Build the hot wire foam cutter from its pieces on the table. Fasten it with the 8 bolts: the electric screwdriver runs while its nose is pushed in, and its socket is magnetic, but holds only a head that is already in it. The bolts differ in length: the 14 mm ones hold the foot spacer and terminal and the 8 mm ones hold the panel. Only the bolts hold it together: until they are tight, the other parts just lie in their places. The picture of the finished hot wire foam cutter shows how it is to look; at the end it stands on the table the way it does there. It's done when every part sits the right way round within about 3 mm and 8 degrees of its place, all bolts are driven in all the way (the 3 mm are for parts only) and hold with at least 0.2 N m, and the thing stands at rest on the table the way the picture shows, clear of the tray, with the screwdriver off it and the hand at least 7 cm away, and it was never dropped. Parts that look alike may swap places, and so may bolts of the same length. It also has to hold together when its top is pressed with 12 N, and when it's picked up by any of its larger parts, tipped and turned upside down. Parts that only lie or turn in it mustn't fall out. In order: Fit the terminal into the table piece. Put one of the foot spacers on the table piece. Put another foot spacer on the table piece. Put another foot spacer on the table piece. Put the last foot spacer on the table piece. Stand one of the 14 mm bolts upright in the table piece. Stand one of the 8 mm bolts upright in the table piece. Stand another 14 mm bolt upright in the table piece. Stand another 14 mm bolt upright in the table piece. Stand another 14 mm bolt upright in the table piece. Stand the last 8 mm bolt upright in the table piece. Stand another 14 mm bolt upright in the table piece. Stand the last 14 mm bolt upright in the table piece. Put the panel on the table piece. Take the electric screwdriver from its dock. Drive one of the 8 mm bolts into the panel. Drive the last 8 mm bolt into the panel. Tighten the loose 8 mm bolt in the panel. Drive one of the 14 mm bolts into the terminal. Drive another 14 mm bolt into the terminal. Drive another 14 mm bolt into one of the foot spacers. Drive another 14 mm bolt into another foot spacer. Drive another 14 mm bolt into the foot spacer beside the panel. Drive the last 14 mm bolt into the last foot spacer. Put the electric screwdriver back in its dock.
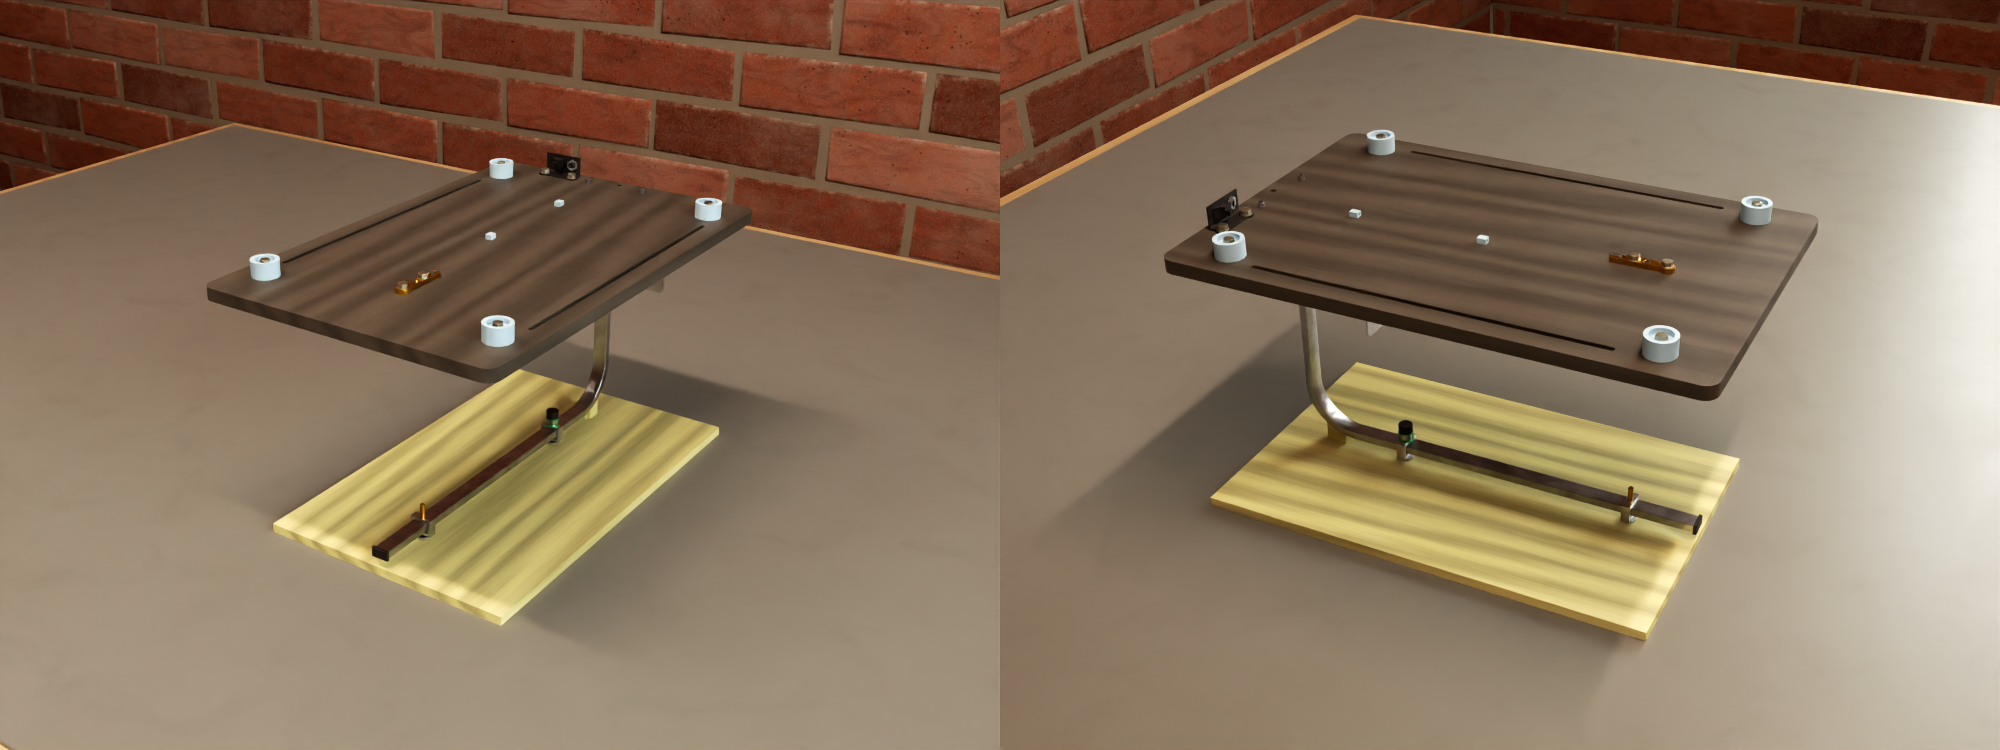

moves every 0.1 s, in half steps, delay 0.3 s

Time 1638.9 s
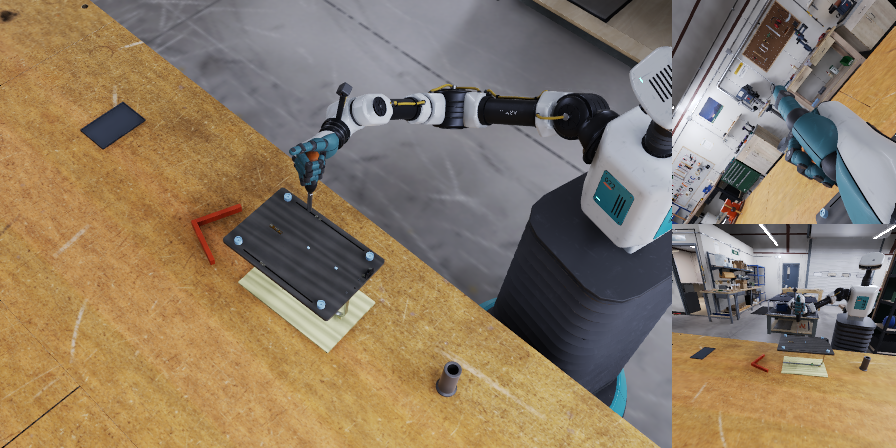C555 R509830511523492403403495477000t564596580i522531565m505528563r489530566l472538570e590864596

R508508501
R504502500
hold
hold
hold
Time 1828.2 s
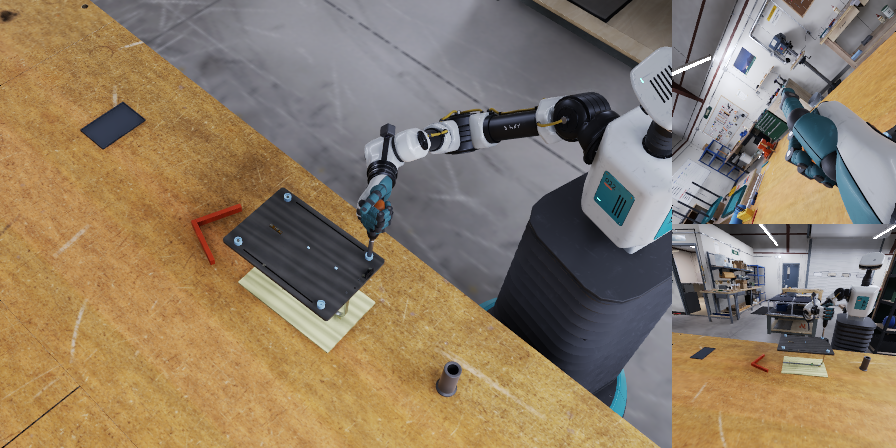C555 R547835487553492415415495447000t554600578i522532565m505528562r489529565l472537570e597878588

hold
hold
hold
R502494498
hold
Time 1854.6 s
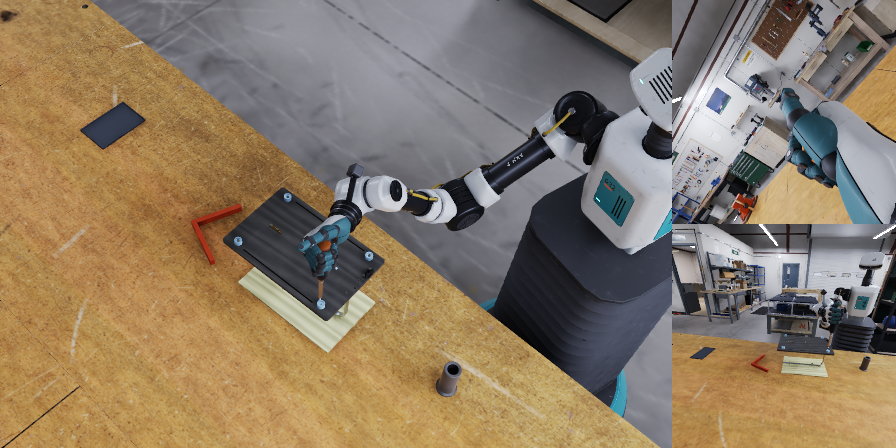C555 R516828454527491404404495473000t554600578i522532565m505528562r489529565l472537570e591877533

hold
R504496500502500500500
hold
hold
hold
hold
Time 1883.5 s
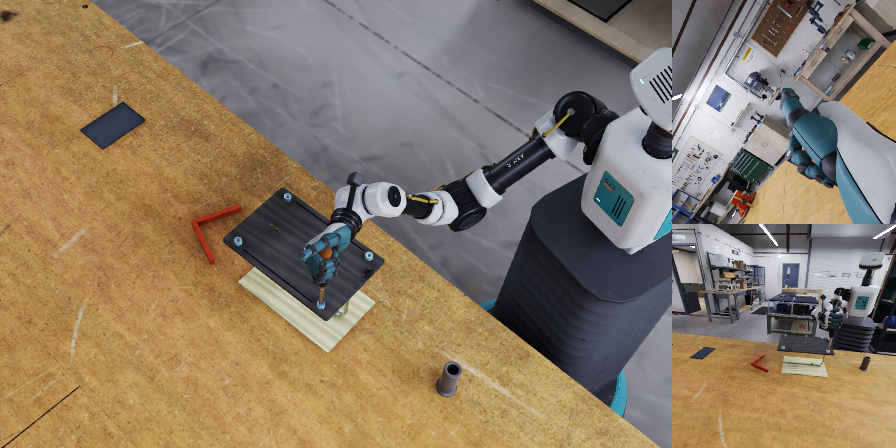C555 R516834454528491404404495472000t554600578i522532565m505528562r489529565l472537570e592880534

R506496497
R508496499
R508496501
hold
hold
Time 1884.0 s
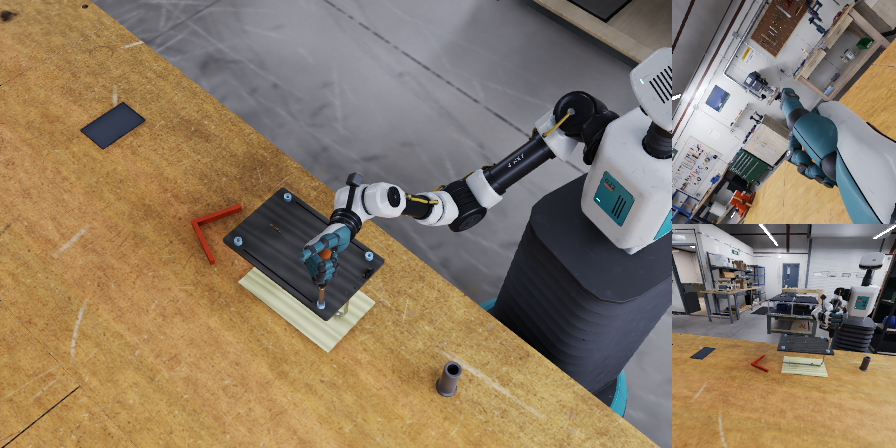C555 R516834453528491404404495473000t554600578i522532565m505528562r489529565l472537570e592879534

hold
hold
hold
hold
hold
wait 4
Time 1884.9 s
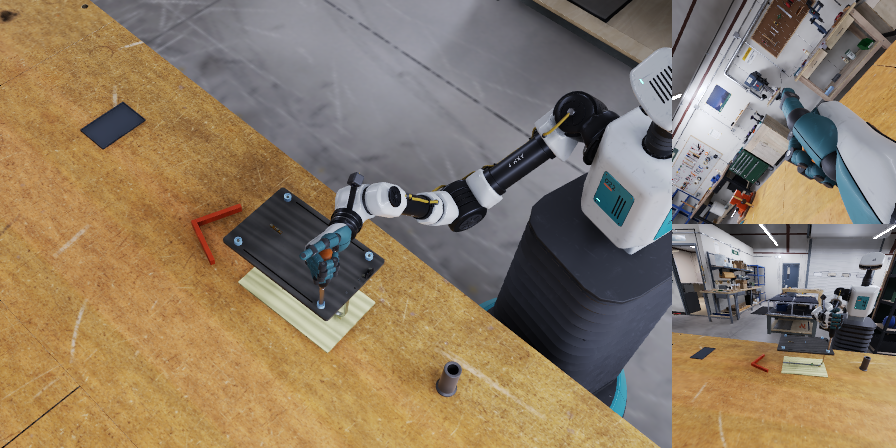C555 R517834453528491404404494472000t554600578i522532565m505528562r489529565l472537570e592880534

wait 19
R504498500
R502502498
R502504498
hold
R502504498
R502506498
hold
hold
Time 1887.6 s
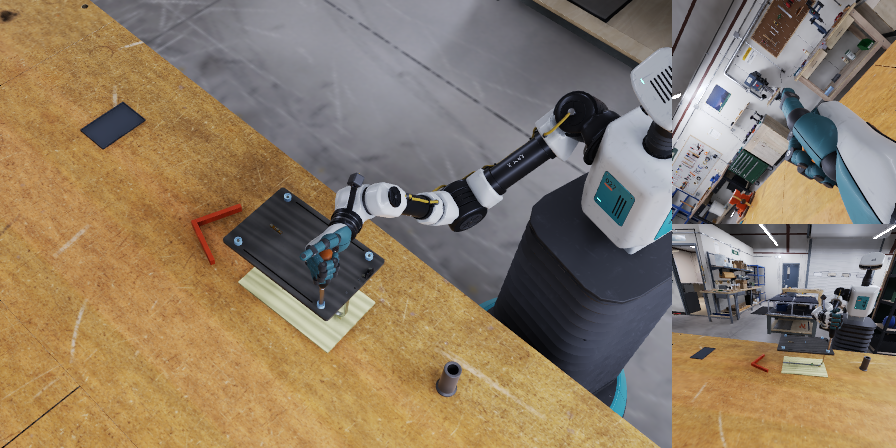C555 R517834453528492404404494472000t554600578i522532565m505528562r489529565l472537570e592880534

R502504498
R502506498
hold
hold
hold
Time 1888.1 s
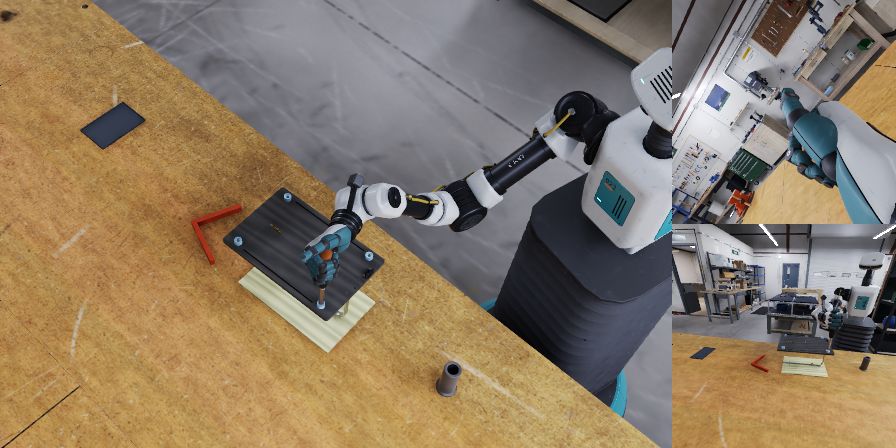C555 R516835453528492404404494472000t554600578i522532565m505528562r489529565l472537570e592879534

hold
R504506500
hold
hold
hold
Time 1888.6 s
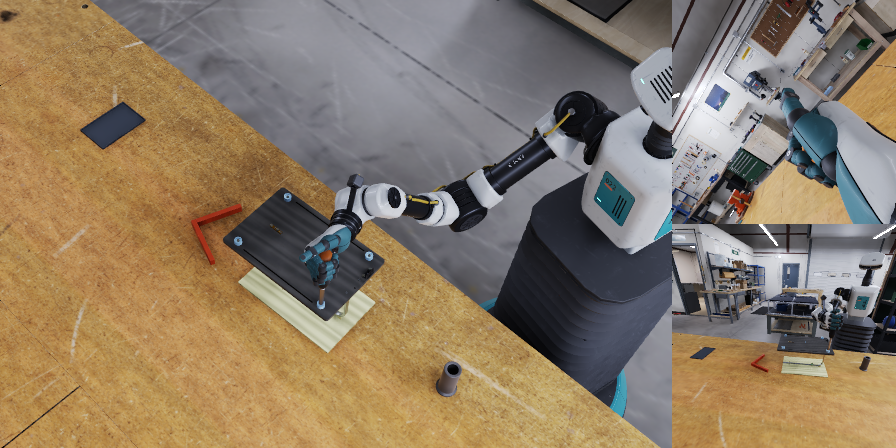C555 R516835453528492404404494472000t554600578i522532565m505528562r489529565l472537570e592879534

R502506498
hold
hold
R502504500
hold
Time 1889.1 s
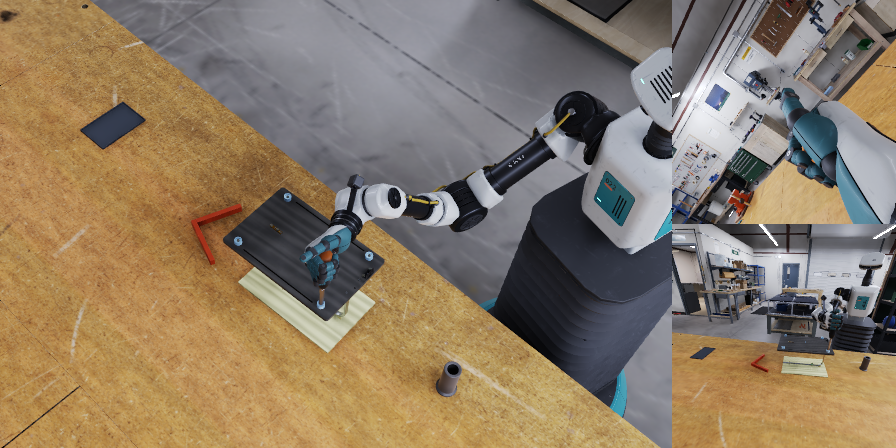C555 R517835453528492404404494472000t554600578i522532565m505528562r489529565l472537570e593880534

hold
hold
hold
hold
hold
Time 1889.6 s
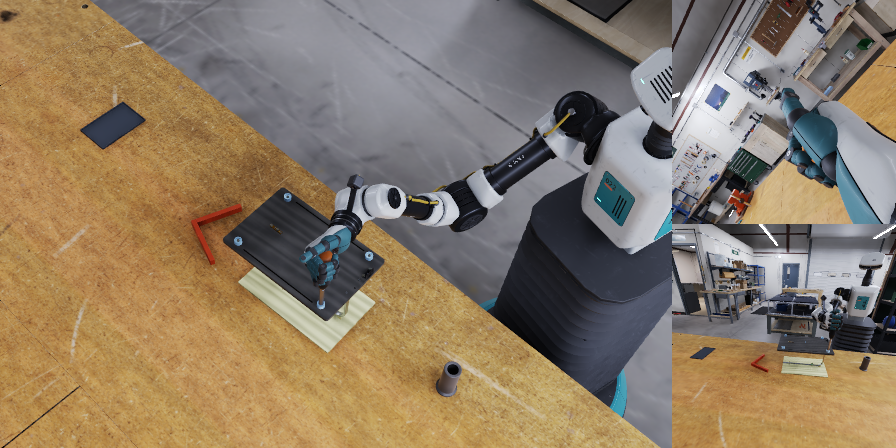C555 R516835453528492404404494472000t554600578i522532565m505528562r489529565l472537570e593880534

R502506500
hold
hold
hold
hold
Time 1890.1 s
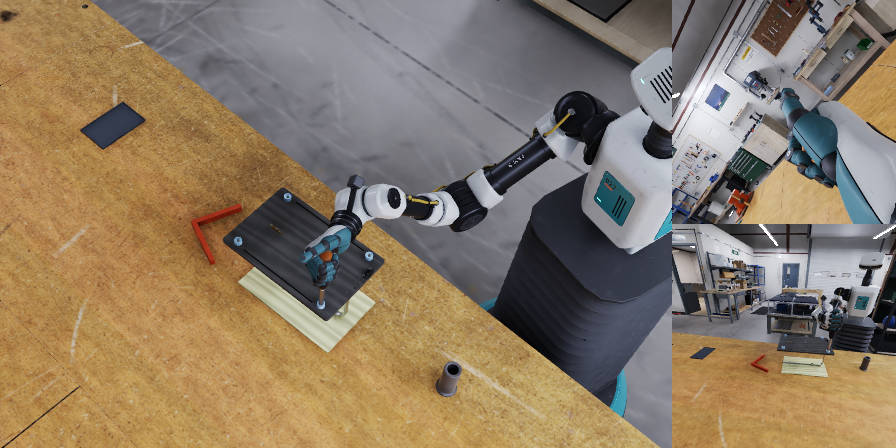C555 R516836453528492404404494472000t554600578i522532565m505528562r489529565l472537570e593880534

hold
R502506500
hold
hold
hold
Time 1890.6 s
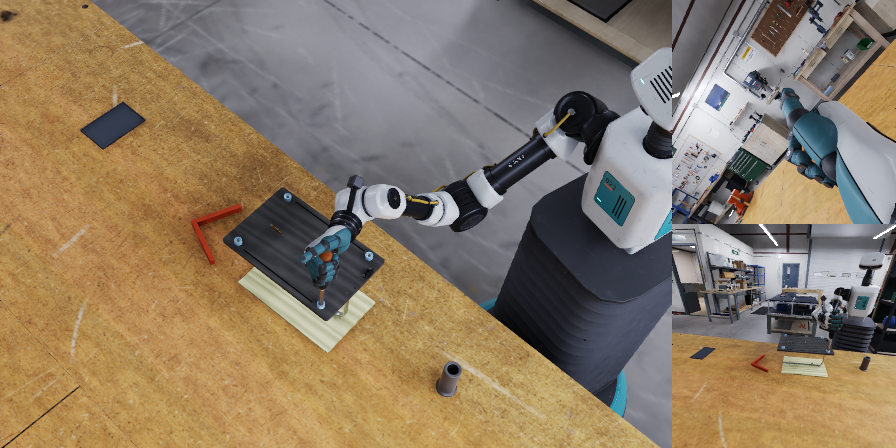C555 R516836453528492404404494472000t554600578i522532565m505528562r489529565l472537570e593880534

hold
R502506498
hold
hold
hold
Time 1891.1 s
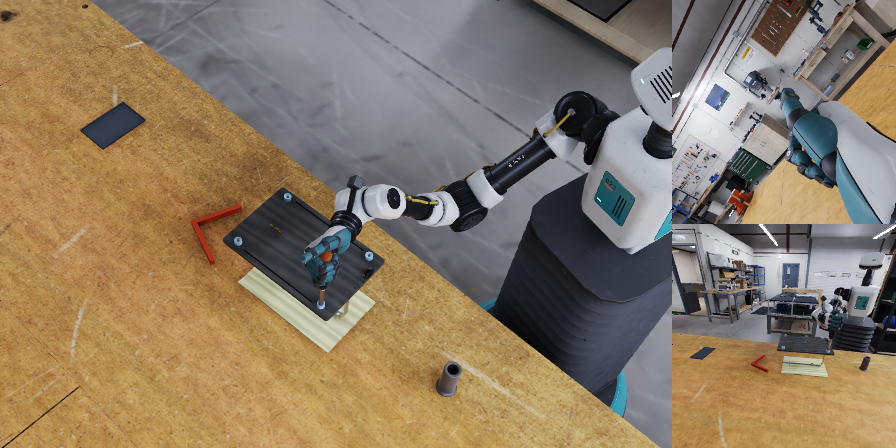C555 R516836453528492404404494472000t554600578i522532565m505528562r489529565l472537570e593880534

hold
R504506500
R502506500l500500498
hold
hold
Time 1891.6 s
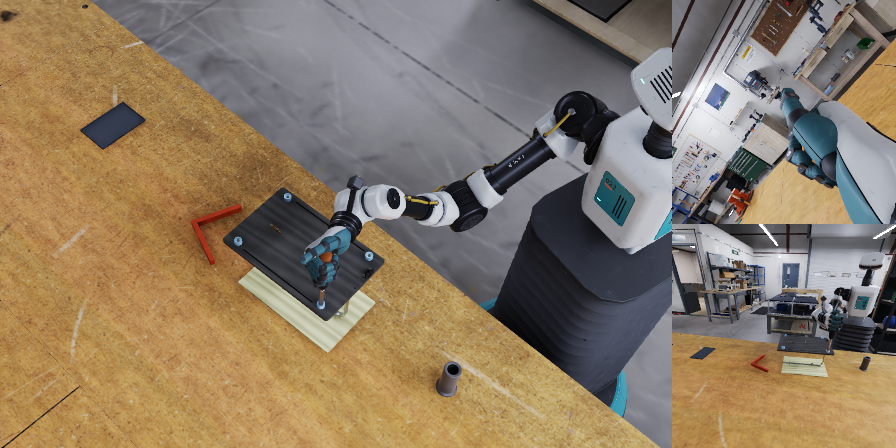C555 R516836453528492404404494472000t554600578i522531564m505528562r489529564l472537569e593880534

hold
hold
hold
hold
R502506500
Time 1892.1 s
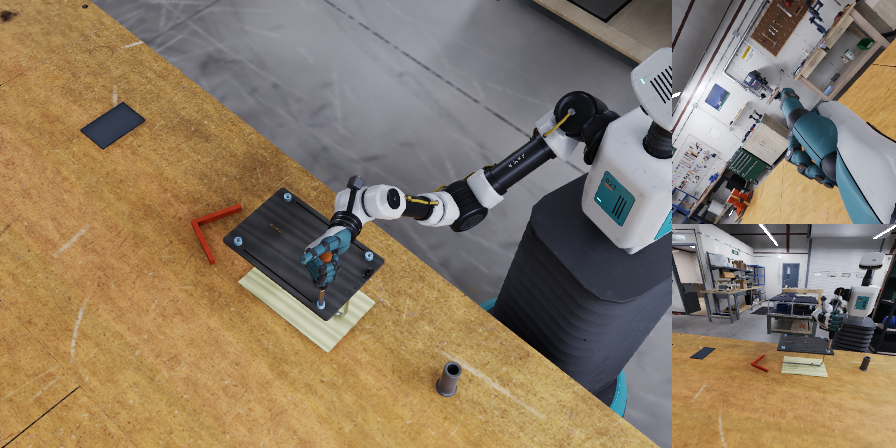C555 R516836453528492404404494472000t554600578i522532565m505528562r489529565l472537570e593880534

hold
hold
hold
hold
hold
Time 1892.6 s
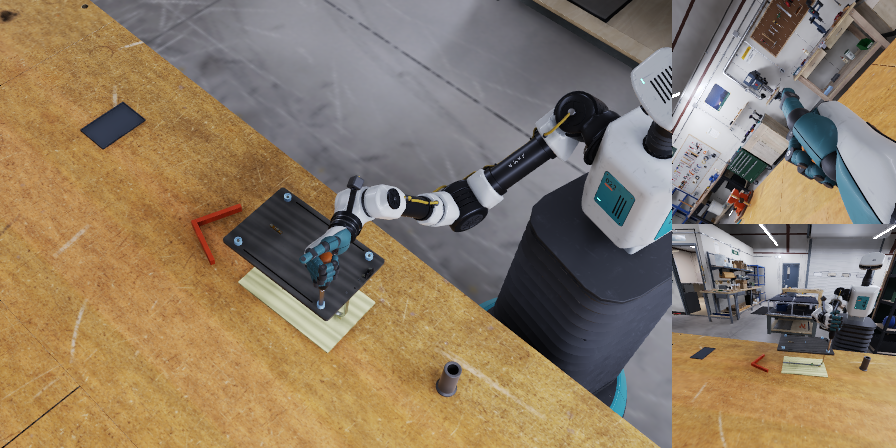C555 R516836453528492404404494472000t554600578i522532565m505528562r489529565l472537570e593880534

hold
hold
hold
hold
hold
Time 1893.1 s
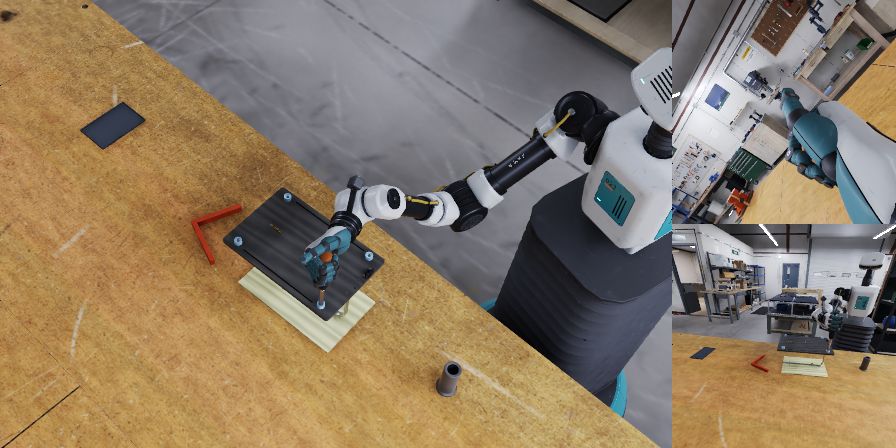C555 R516836453528492404404494472000t554600578i522532565m505528562r489529565l472537570e593880534

hold
hold
R502500500
R502496502498498498500
R502492504498496498500
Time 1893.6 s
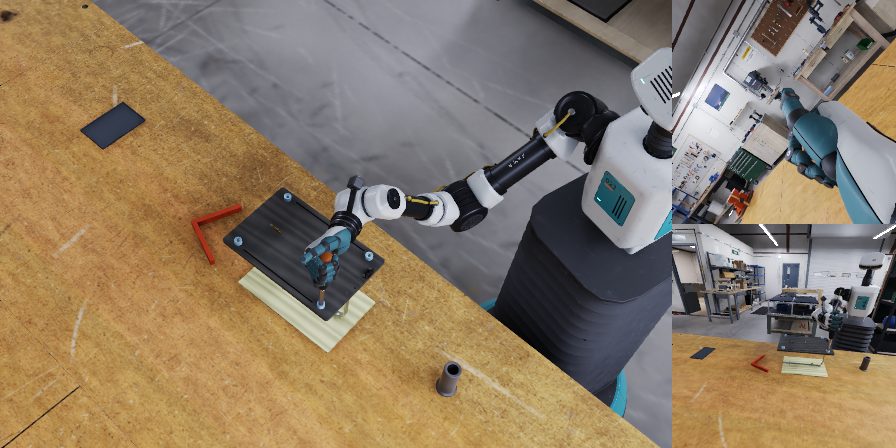C555 R516836453528492404404494472000t554600578i522532565m505528562r489529565l472537570e593880534

R502494504
R504496502500498500500
hold
hold
hold
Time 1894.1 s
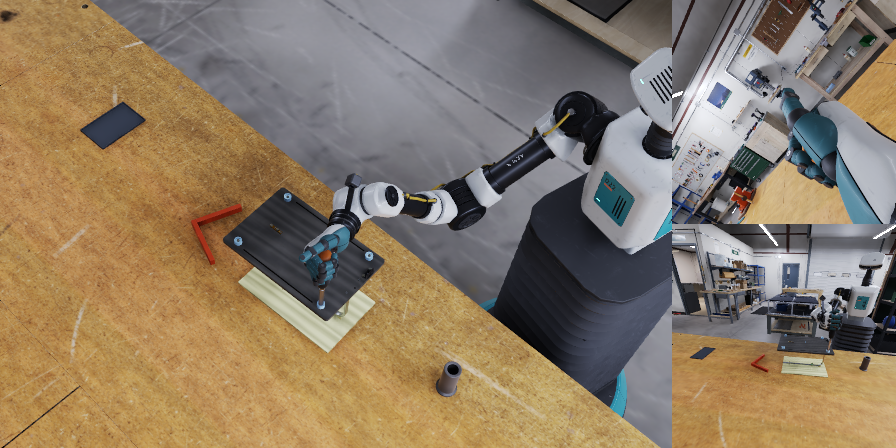C555 R516835454530491405405495471000t554600578i522532565m505528562r489529565l472537570e592879535

R502496502500500500500
hold
R504496500
hold
R504494500
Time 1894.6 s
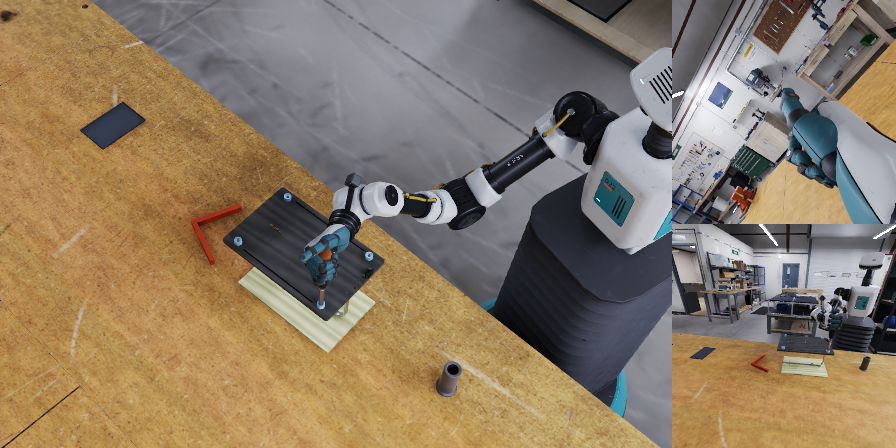C555 R516835454530491405405495470000t554600578i522532565m505528562r489529565l472537570e592879535

hold
hold
R504492502
hold
R504490500
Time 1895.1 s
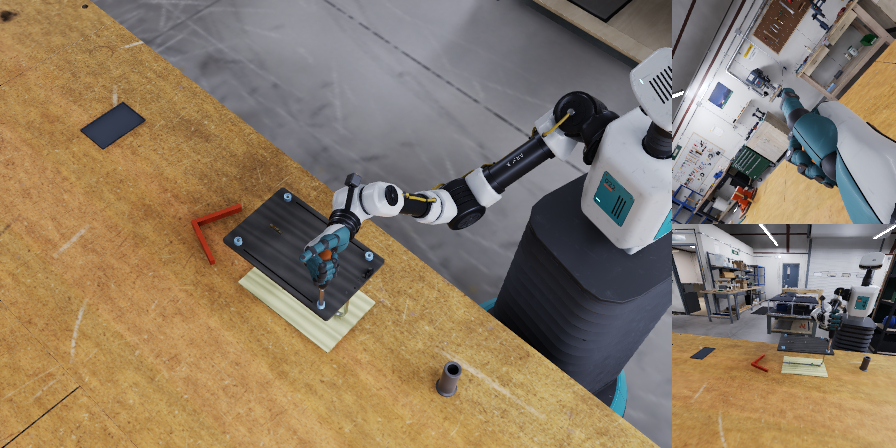C555 R516835454530491405405495470000t554600578i522532565m505528562r489529565l472537570e592879535

hold
R504488500
hold
R504494500
hold
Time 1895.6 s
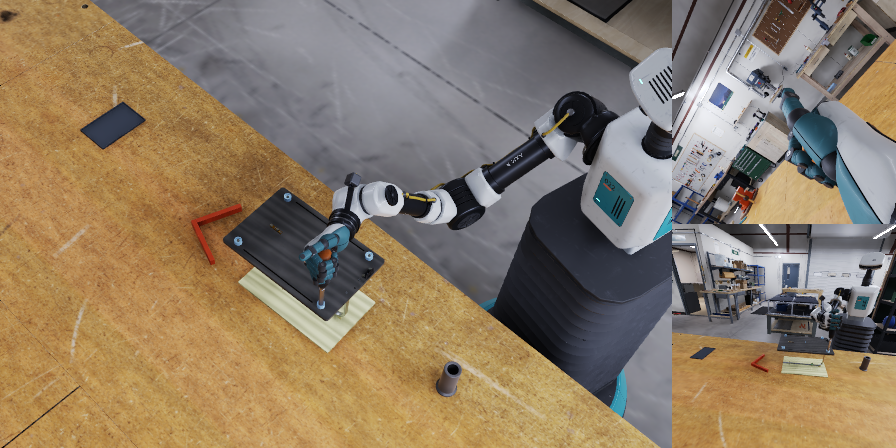C555 R516835454530490405405495470000t554600578i522532565m505528562r489529565l472537570e592879536

hold
R504496498
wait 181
R504494500
R504490500l500500499
R504486500r500502496
R502484500r500502497
R504480502
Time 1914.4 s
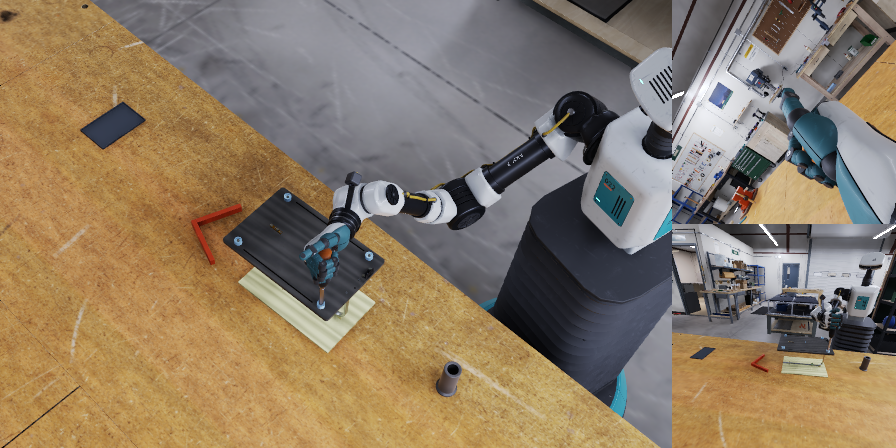C555 R517834454530491405405495470000t554600578i522532565m505528562r489529565l472537570e592879535

R515470504m500503496
R529458507500498500500i500502497
R553452510502494500500
R573454510502490502500
R585472507502488502500
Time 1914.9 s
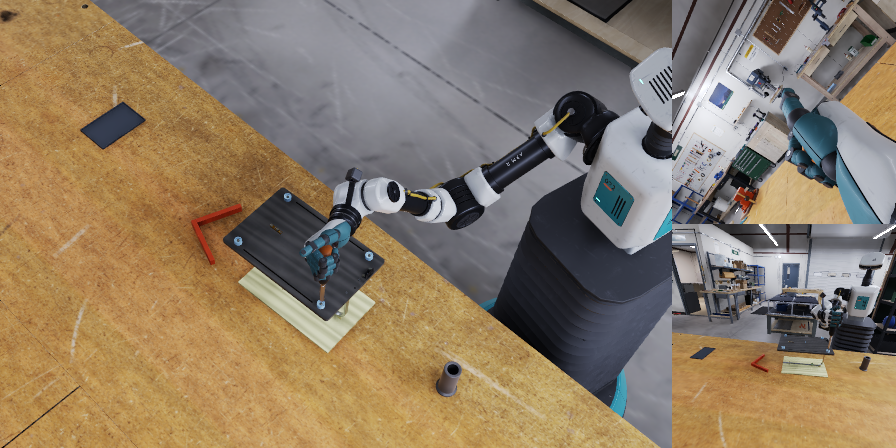C555 R517831454530491405405495470000t554600578i522532565m505528562r489529565l472537570e591878535

R583498501502484500500t501500500
R557534488502482500500
R528560477500484500500t502500500
R501566474500488500500
R490556477500492502500
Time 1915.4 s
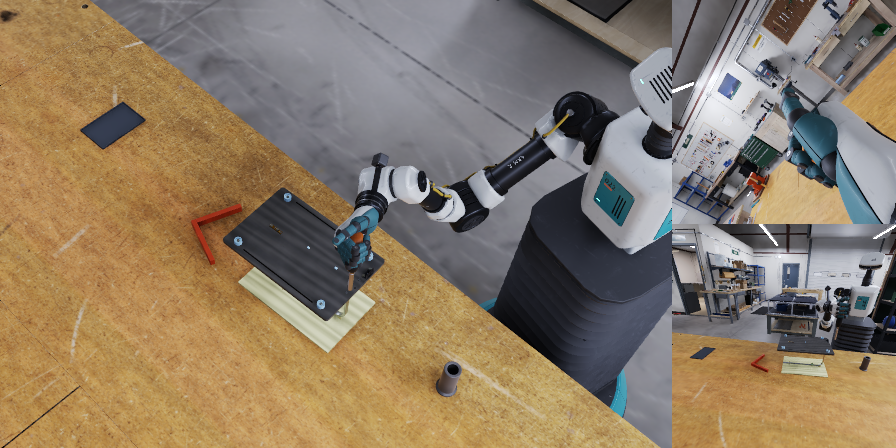C555 R534824456538492408407495463000t554600578i522532565m505528562r489529565l472537570e595883536

R484540484502494502500t500499500
R487530489
R493512495t501499500
hold
hold
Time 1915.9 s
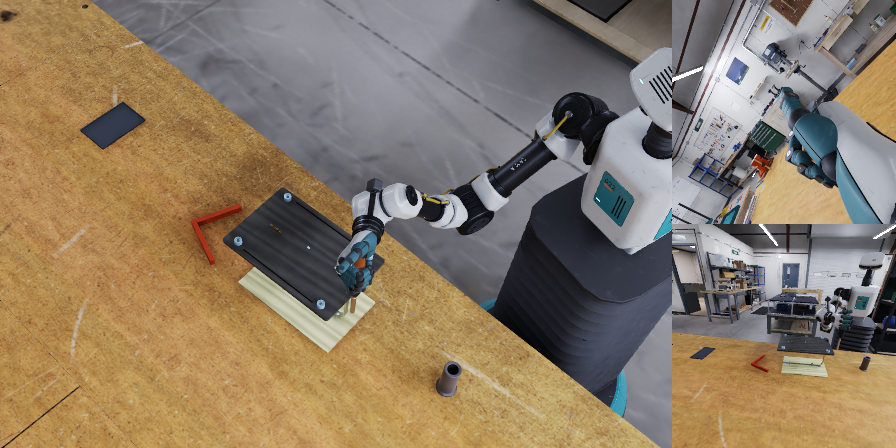C555 R535838451546491412411495454000t556599578i522532565m505528562r489529565l472537570e598886536

hold
hold
hold
B498503500
B493509500
R508494497500500502500 B487518500
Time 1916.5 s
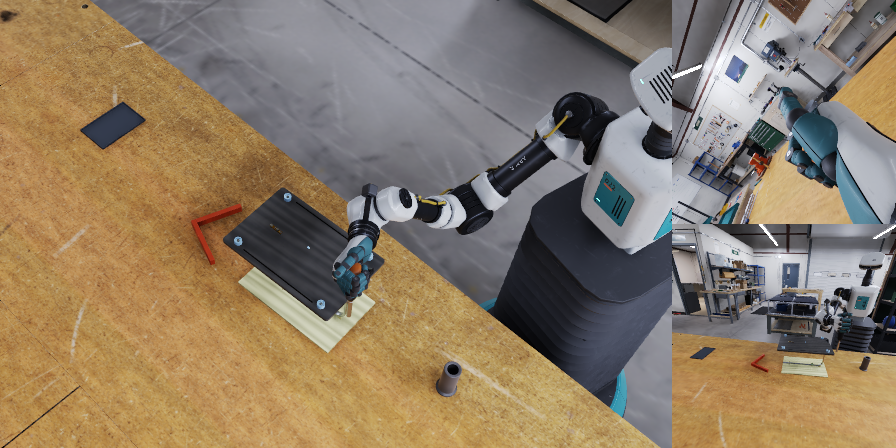C555 R534840451546491412411496454000t557599578i522532565m505528562r489529565l472537570e598885536

B481528500
B475536500
R508494497 B471541500
B469544499
B468546499
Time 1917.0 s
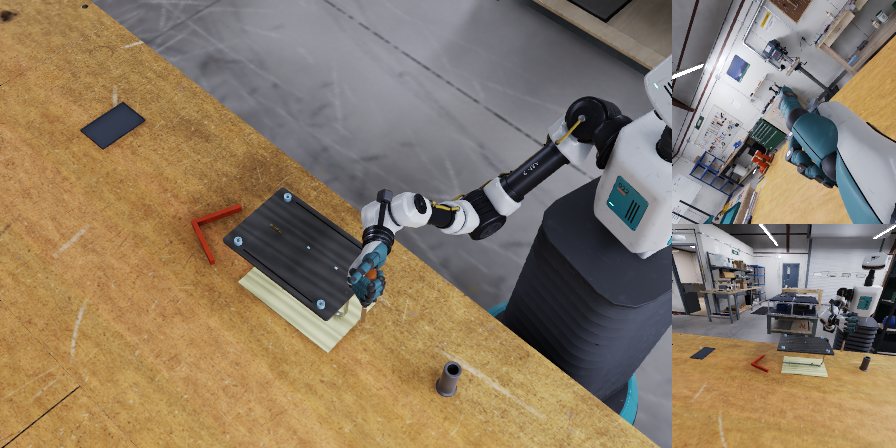C555 R544840447546491412411495454000t557599578i522532565m505528562r489529565l472537570e606885533

B468546500
B470543500
B473538500
B477532500
B483524500
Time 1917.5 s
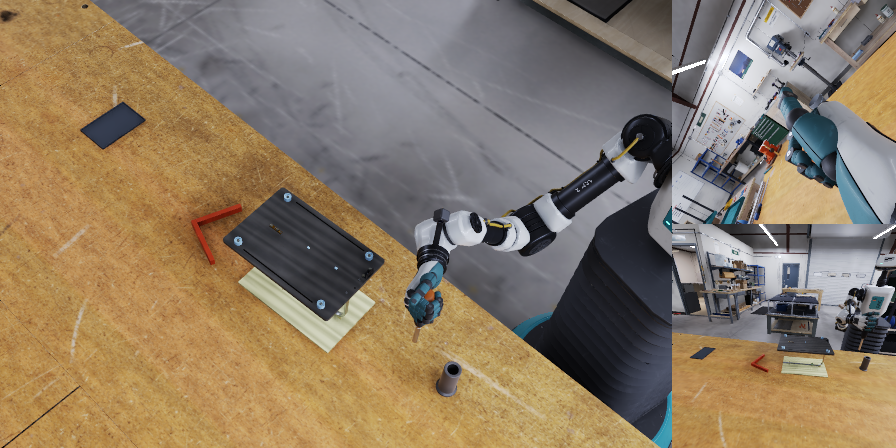C555 R571840435546491412411495454000t557599578i522532565m505528562r489529565l472537570e632885522

B490515500
hold
hold
hold
hold
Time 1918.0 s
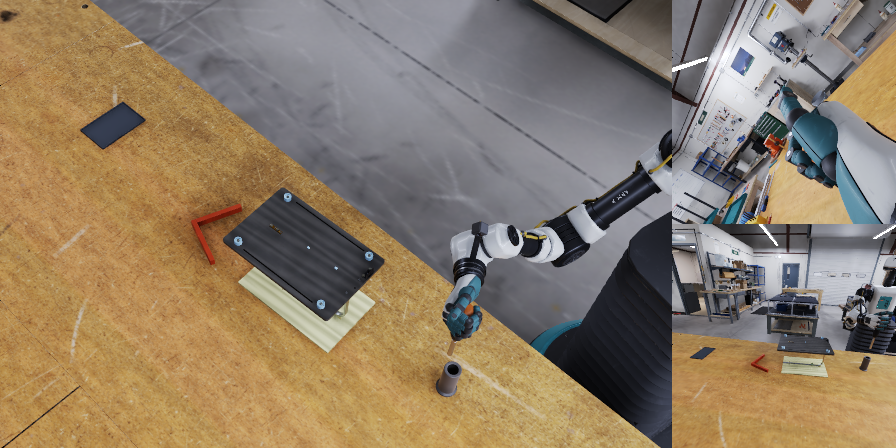C555 R587840429546491412411495454000t557599578i522532565m505528562r489529565l472537570e649885515

R510492497
hold
hold
hold
hold
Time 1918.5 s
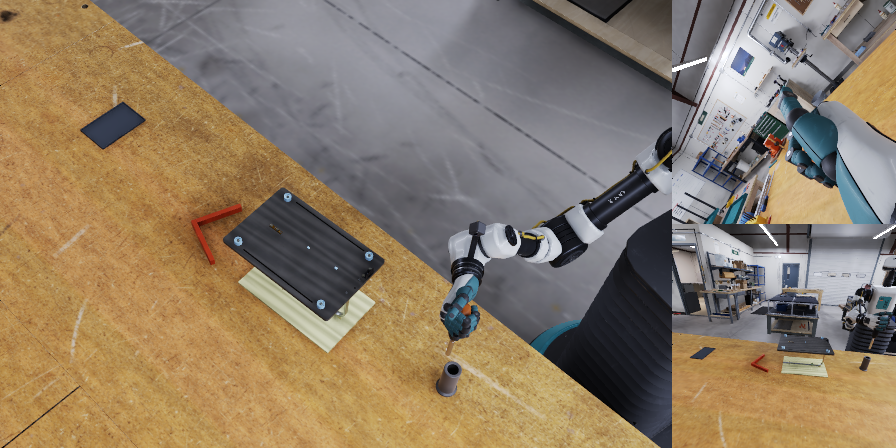C555 R586840429546491412411495454000t557599578i522532565m505528562r489529565l472537570e650885515

hold
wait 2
R508500499t501500501i499502501m500502502r500502501l500501500
R522512496500494500500l500501499
R534522494500490500500
R534522494500490502500t499500500i500502499m500502499r500502499
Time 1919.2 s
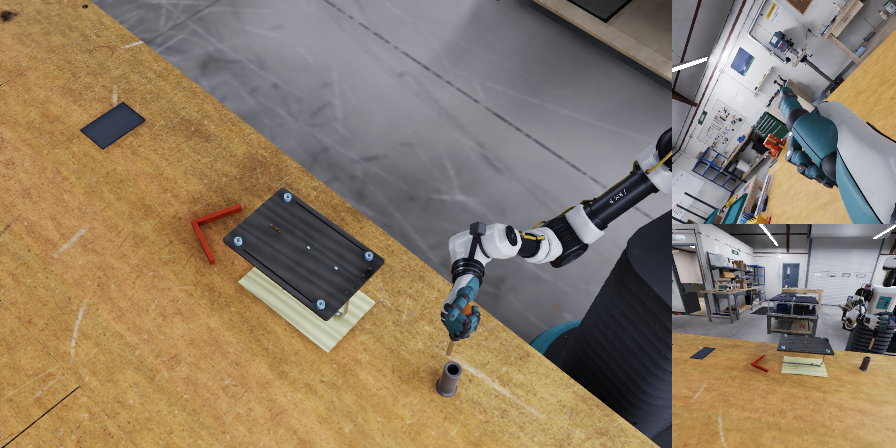C555 R586840429546491412411495454000t557599578i522532565m505528562r489529565l472537570e650885515

R526518497502494502500t498501499l500501498
R514514499t498501499
R508512499t498501499i500503494m500504492r500500491l500498497
R504506500500498502500t498501500
hold
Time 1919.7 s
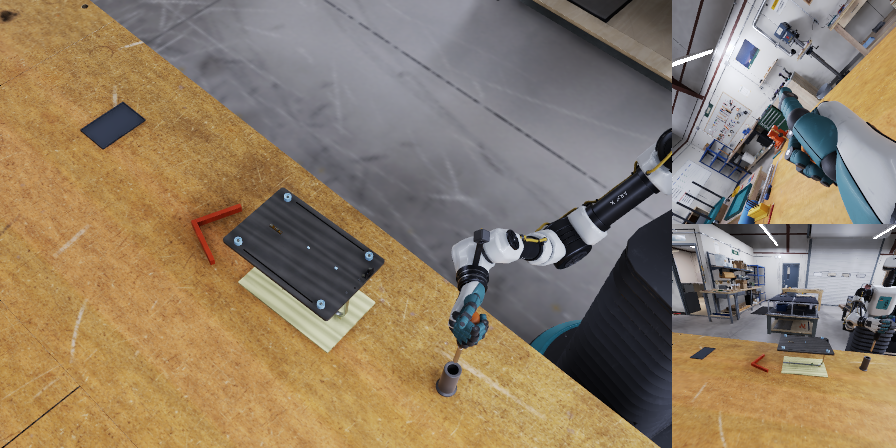C555 R591845429551491415414495449000t557599579i522532568m505529565r489530568l472538571e653888516

hold
hold
R504496500
hold
hold
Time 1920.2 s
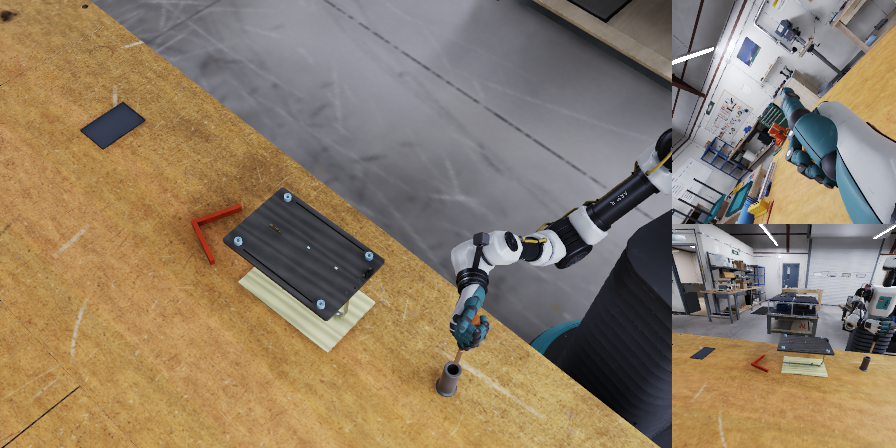C555 R592848429552491415415495448000t555600578i522532565m505529562r489529564l472536570e653889516

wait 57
R502502502
R503514506
R503524506
R504528502
R504528500
R504528498
R502528500
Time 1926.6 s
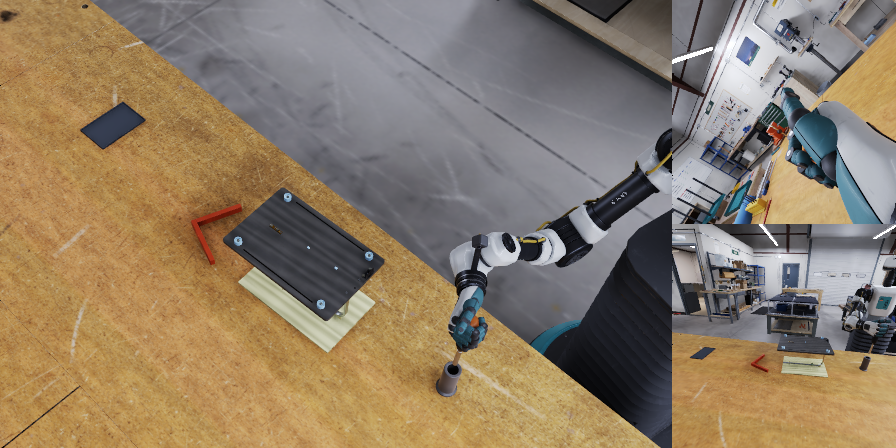C555 R592851430552491415415494448000t555600578i522532565m505529562r489529564l472536570e654889518

R504534500
R504544502
R502550500
R500552500
R502550500
